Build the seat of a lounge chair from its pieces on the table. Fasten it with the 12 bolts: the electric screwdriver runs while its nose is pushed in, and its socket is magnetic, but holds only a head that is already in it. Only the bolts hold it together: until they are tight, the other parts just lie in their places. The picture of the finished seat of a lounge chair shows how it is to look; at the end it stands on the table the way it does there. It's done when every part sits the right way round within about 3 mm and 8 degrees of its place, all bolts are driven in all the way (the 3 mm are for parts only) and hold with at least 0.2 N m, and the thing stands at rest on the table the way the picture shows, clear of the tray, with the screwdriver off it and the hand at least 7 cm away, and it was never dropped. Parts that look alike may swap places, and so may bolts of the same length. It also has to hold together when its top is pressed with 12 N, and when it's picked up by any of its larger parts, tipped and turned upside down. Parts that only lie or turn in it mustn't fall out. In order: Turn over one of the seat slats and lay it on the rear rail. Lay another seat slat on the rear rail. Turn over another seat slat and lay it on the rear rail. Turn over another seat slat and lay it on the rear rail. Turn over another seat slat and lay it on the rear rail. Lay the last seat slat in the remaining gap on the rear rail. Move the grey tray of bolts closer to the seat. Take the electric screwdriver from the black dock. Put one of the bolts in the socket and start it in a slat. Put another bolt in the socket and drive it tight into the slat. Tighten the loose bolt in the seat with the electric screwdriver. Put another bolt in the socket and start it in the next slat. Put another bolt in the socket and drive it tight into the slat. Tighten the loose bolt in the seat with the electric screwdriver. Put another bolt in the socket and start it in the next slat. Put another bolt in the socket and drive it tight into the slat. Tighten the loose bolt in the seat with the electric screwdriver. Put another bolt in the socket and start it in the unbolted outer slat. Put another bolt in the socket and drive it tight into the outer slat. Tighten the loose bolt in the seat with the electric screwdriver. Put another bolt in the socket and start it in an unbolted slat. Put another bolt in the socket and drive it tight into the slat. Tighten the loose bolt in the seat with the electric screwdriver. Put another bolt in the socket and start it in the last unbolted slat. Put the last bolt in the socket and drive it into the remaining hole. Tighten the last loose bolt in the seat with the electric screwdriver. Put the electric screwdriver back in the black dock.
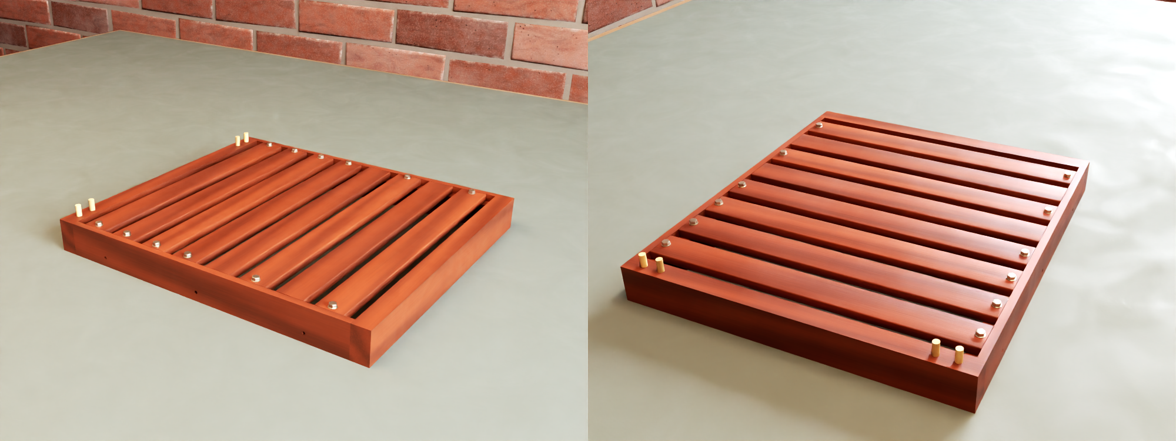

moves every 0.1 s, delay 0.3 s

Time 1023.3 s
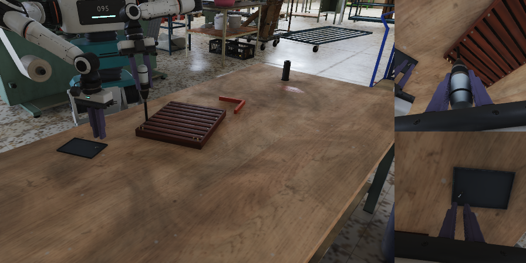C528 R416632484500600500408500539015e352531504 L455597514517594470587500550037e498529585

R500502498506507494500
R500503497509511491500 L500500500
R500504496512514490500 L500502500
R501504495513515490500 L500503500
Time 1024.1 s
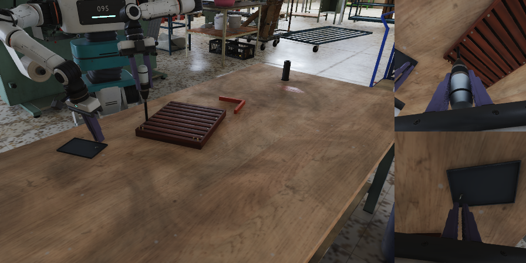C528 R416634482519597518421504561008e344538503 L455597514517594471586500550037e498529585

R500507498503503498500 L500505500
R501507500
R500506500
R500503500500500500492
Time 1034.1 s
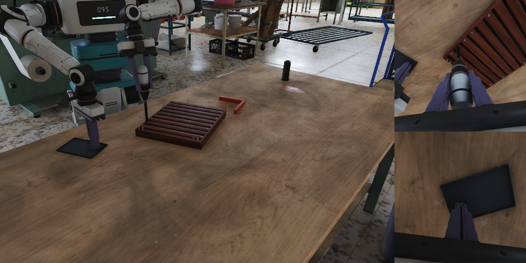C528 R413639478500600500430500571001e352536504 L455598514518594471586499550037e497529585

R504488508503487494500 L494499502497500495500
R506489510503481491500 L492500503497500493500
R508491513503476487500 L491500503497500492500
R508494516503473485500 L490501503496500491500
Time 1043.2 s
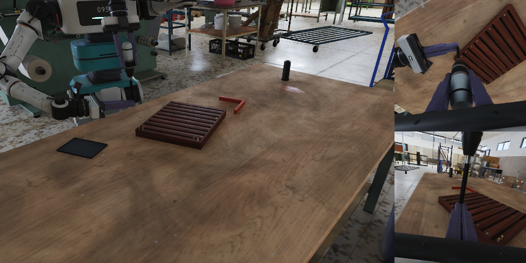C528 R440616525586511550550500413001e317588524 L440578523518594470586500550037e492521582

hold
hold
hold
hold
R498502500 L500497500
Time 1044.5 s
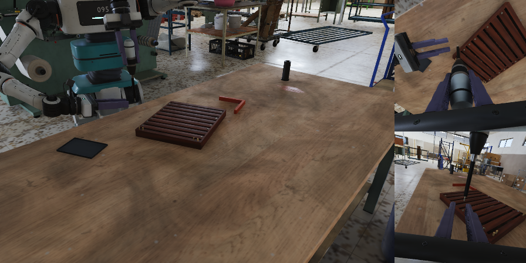C528 R432615522585516549551495414022e312585523 L444575522517594471587500550037e493520584

R468490494477493509500 L545505480
R467490494477492510500 L545506479
R466491494478491511500 L545506479
R466490494479489511500 L545506479499500499500
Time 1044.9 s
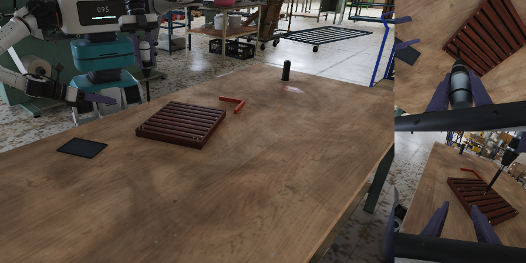C528 R419611519579541546557477421051e300572521 L460577514517594471587500550037e499522588

R466490494479488511500 L545506479
R466490494480488512500 L545506479
R466489494481487513500 L545506478
R466488493482486513500 L544507478
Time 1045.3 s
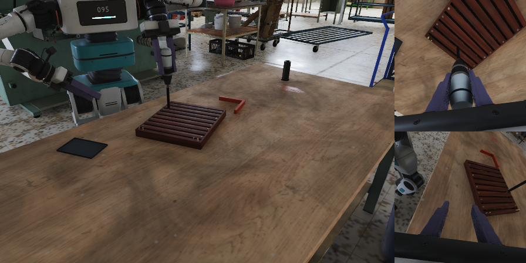C528 R404607516565566538572463441051e293559521 L480580505517594471587500550037e502526591

R466488493483485513500 L542507480
R465488494484484514500 L536508483
R465488494485484515500 L528510486
R465487493486484515500 L519511490
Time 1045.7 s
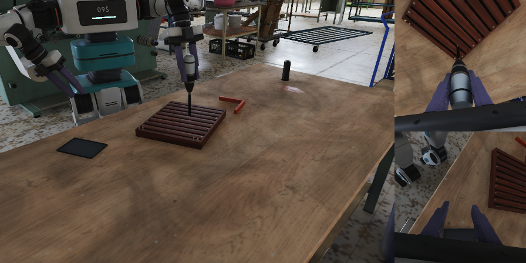C528 R389602513544586526588465468051e289551521 L500584496517594471587500550037e502529589

R466487493487484515500 L511511494
R469488494489485515500e505491495 L504509497
R475489496492487513500 L500506499
R481492497494490509500 L499503500
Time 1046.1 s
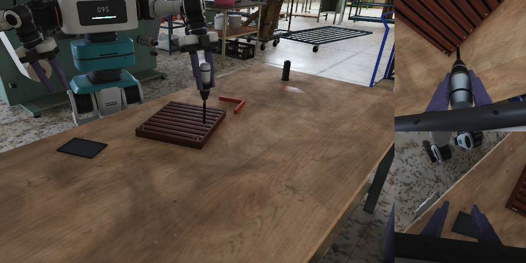C528 R374596509519597512598481497051e289547520 L512589491517594470587500550037e499532586

R487496498496494506500
R493497499498497504500
hold
L500499500
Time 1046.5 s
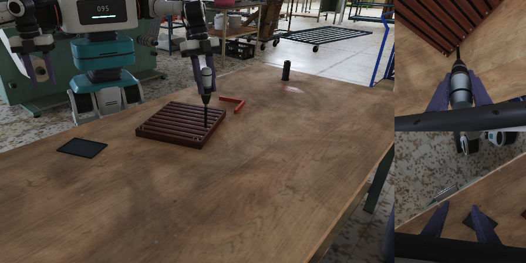C528 R364592507502600501599498515051e291544519 L513592490518594470587500550037e498534585

hold
hold
hold
hold
hold
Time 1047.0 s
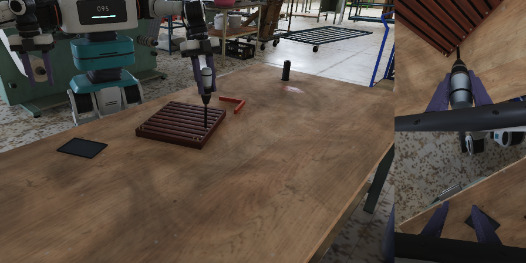C528 R363591507500600500599500517051e291544519 L513592490517594470587500550037e498534585

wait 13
L499500501
L498502503
L498504504
L499505503
L499505501
L499504500
L499504500
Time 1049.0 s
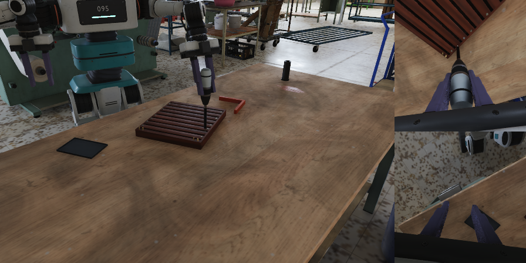C528 R363591507500600500599500517051e291544519 L512593491518594470586500550037e499534586

L499504500
L499503500
L500502500
hold
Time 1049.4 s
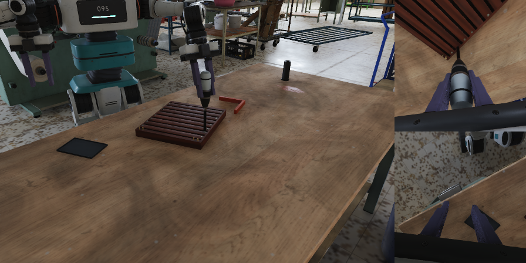C528 R363591507500600500599500517051e291544519 L512596491518594470586500550037e500535586

L499501500
hold
hold
L500501500
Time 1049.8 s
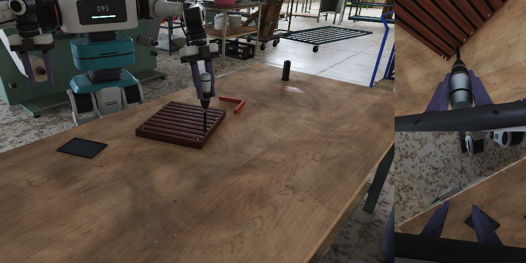C528 R363591507500600500599500517051e291544519 L512597491518594470586500550037e500536586

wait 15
L500502500
L500503500
L500505500
L500506500
L500506500
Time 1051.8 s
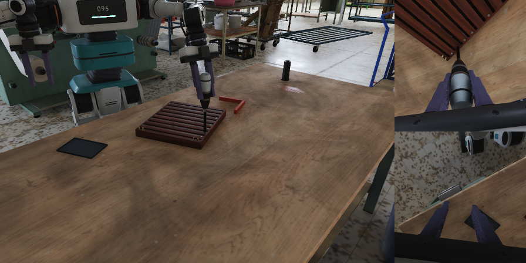C528 R363591507500600500599500517051e291544519 L512597491518594470587499550037e500536586

hold
hold
hold
hold
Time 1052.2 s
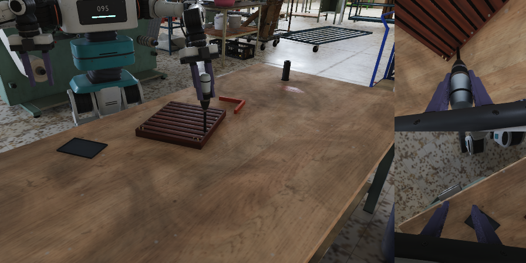C528 R363591507500600500599500517051e291544519 L512598491518594470586499550037e500537586

hold
hold
hold
hold
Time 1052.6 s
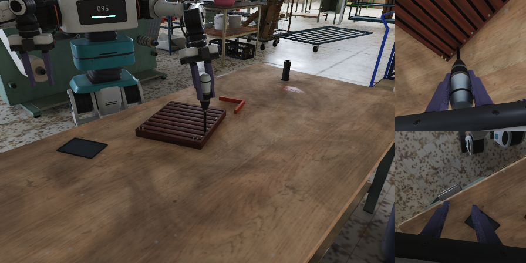C528 R363591507500600500599500517051e291544519 L512598491518594470586499550037e500537586

hold
hold
hold
hold
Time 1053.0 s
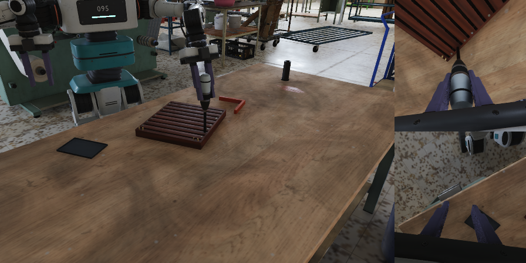C528 R363591507500600500599500517051e291544519 L512598491518594470586499550037e500537586

hold
L500503499
L500501499
L500499500
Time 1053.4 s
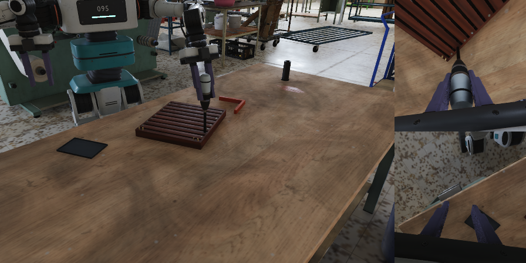C528 R363591507500600500599500517051e291544519 L512598491518594470586499550037e500537586

L500498500
hold
hold
hold
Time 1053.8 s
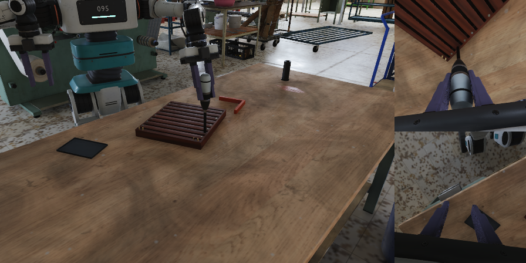C528 R363591507500600500599500517051e291544519 L512598491518594470586499550037e500536586

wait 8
L500501500
L500502500
L500504500
L499506500
L500506500
L500506500
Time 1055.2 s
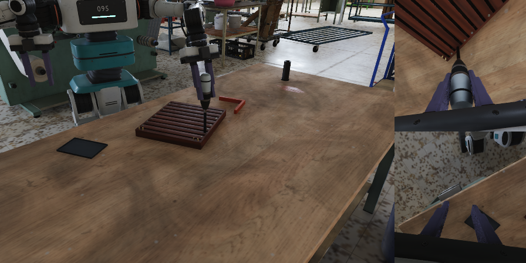C528 R363591507500600500599500517051e291544519 L512597491518594470587500550037e500536586

hold
hold
L500505500
hold
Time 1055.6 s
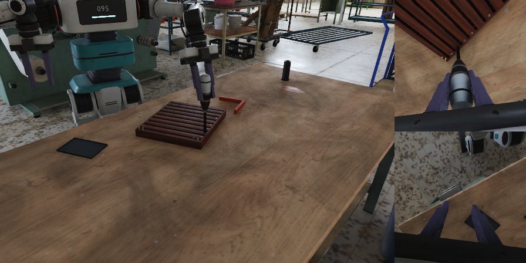C528 R363591507500600500599500517051e291544519 L512598491518594470586500550037e500537586

L500506500
hold
hold
hold
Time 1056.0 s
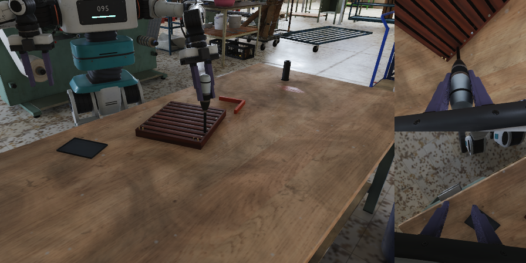C528 R363591507500600500599500517051e291544519 L512598491518594470586499550037e500537586

hold
hold
hold
L500506500
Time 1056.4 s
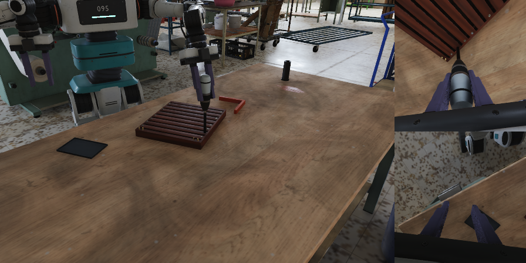C528 R363591507500600500599500517051e291544519 L512599491518594470586499550037e500537586

hold
hold
hold
hold
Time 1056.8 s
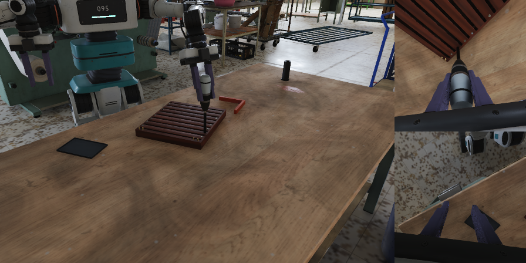C528 R363591507500600500599500517051e291544519 L512599491518594470586499550037e500537586

hold
hold
hold
hold
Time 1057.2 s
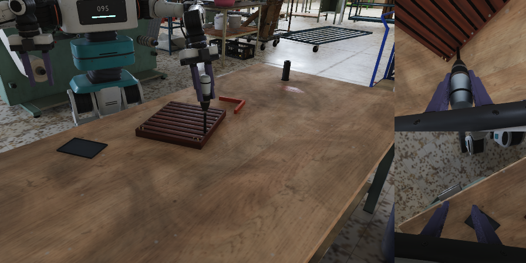C528 R363591507500600500599500517051e291544519 L512599491518594470586499550037e500537586

hold
hold
hold
hold
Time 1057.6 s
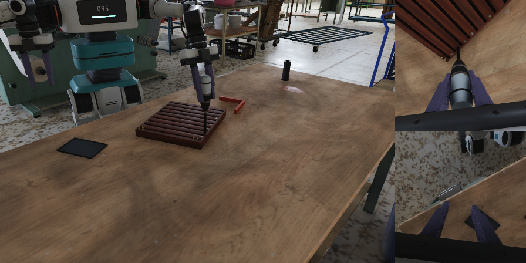C528 R363591507500600500599500517051e291544519 L512599491518594470586500551037e500537586

hold
hold
hold
hold
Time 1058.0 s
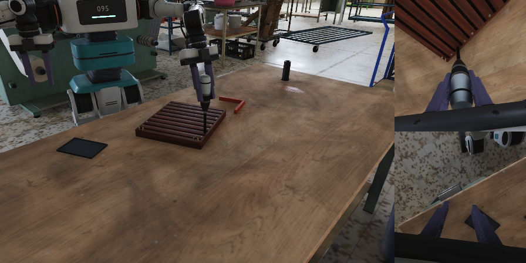C528 R363591507500600500599500517051e291544519 L512599491518594470586499550037e500537586

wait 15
L500504499
L499503500
L498501500499500499500
L495500502498500496500
L491499503497500494500
L488500505496500491500
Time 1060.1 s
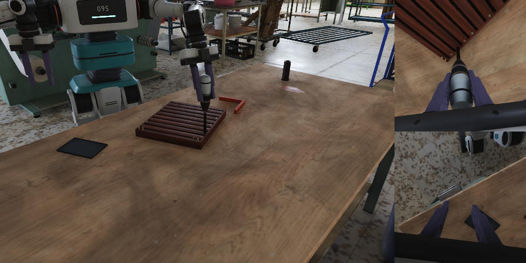C528 R363591507500600500599500517051e291544519 L512599491518594470586499550037e499537586

L485501506496500488500
L483502507495500486500
L483503507495500486500
L485502506495501488500
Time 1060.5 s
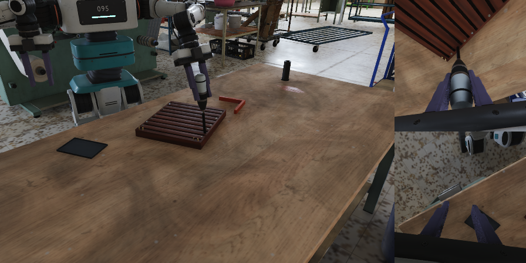C528 R363591507500600500599500517051e291544519 L508598493528590467586492551037e502536589

L487501505496501490500
L489497504497500493500
L491493503499500496500
L490490504500500499500
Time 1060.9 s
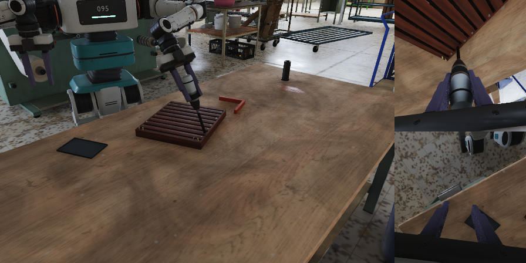C528 R363591507500600500599500516051e291544519 L502599495544580460583480552037e503535590

L486489505501500502500
L478490508502500505500
L471491511503500508500
L465494513504500510500
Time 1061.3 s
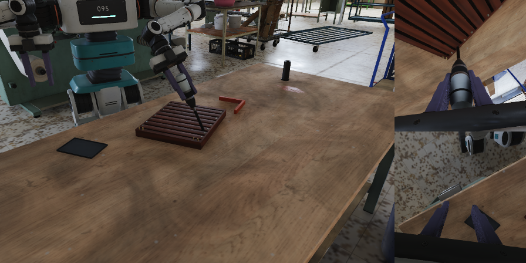C528 R363591507500600500599500517051e291544519 L497597497551575458581474552037e501534588

L460497515505500512500
L457498516505500512500
L457498517505500512500
L459499516504500512500
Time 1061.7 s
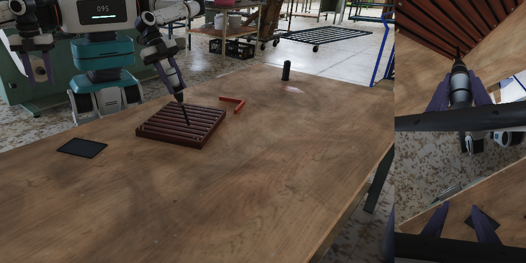C528 R363591507500600500599500517051e291544519 L485594501542582461584481551037e501532588

L464501514504500510500
L471503510504500508500
L479503507503500506500
L488504505501500504500
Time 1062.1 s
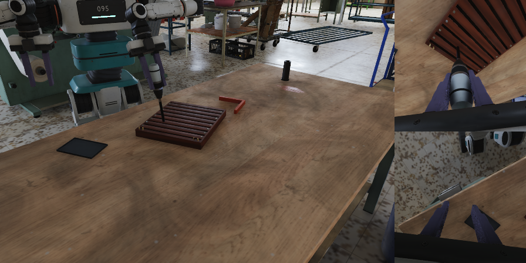C528 R363591507500600500599500517051e291544519 L466593508526591467586493550037e499532586

L494504503
L498502501500500501500
hold
hold
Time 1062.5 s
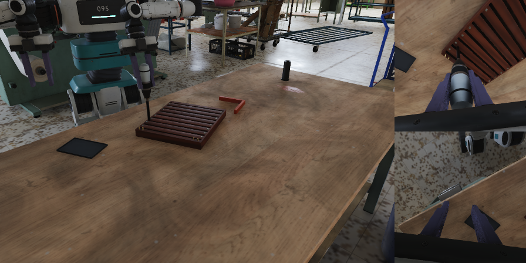C528 R363591507500600500599500517051e291544519 L457595512518594471587499550037e498533585

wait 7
L500499501
hold
hold
hold
hold
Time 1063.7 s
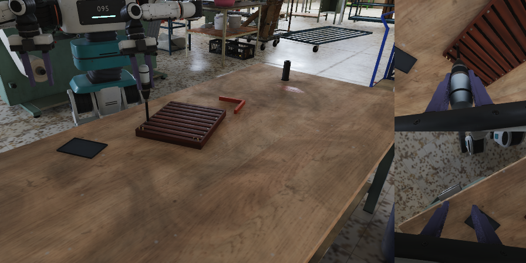C528 R363591507500600500599500517051e291544519 L456596512517594471587500550037e498534585

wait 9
L499499501
L498499503
L497498504
L497498505
L498499504
hold
L500500501
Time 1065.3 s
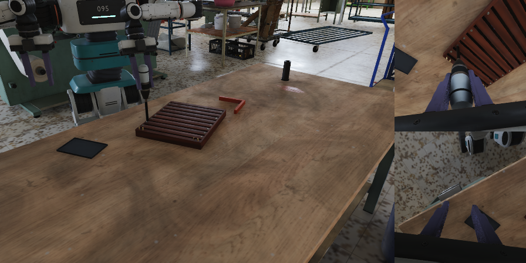C528 R363591507500600500599500517051e291544519 L455596513517594470587500550037e498534585

L499501500
L499501500
L500501500
L500501500
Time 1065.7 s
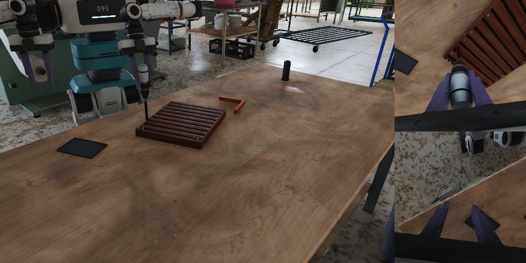C528 R363591507500600500599500517051e291544519 L455596514517594471587500550037e498534585

L500502500
L500502500
L500503500
L500504500
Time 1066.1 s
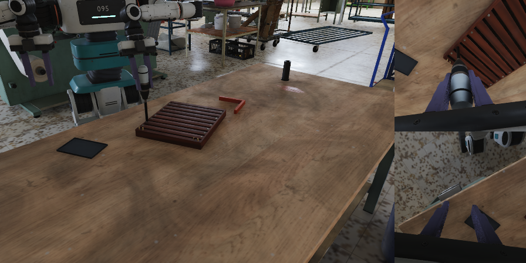C528 R363591507500600500599500517051e291544519 L455597514517594471587500550037e498534585

L500505500
hold
L500505500
L500503500
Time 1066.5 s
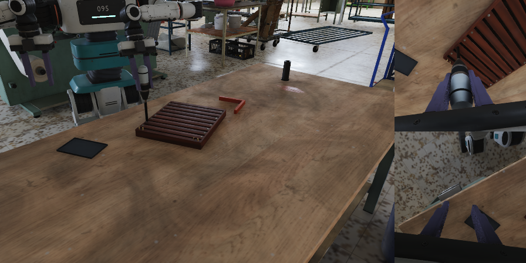C528 R363591507500600500599500517051e291544519 L455597514517594471587500550037e498535585

R500500500 L500501500
L500499500
L500499500
L500499500
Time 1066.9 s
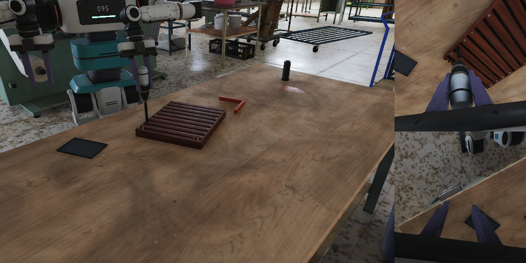C528 R363591507500600500599500517051e291544519 L455598514517594471587500550037e498535585

hold
hold
hold
hold
